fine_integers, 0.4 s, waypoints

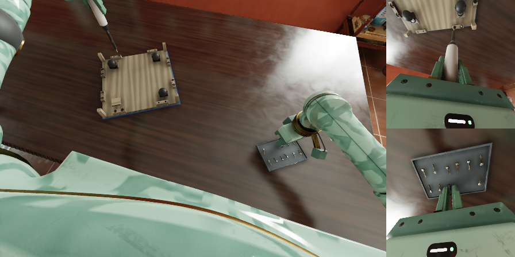R 427 -216 781, 0 0 -100, -60 80 0, 9. L 646 524 978, 31 5 -95, -17 99 0, 30. Base. Camera 138 18 1321, 42 13 -90, 29 -96 0
42732,-21634,78083,9958,-29760,-39,890,64589,52414,97792,-2443,28134,333,2962,0,0,0

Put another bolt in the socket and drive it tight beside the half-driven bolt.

42677,-21655,77535,9980,-29779,-19,945,64569,52403,97885,-2374,28144,336,0,2,-54,1
